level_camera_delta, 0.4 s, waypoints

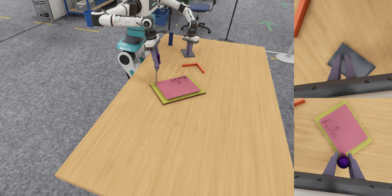R 69 606 1059, 25 96 -8, -34 0 -94, 32. L 363 768 1507, 0 100 0, -76 0 65, 12. Base. Camera 783, 0 64 76, 100 0 0

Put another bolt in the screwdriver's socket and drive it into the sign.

R500499500500500501468 L496500496500499501500 B500500500
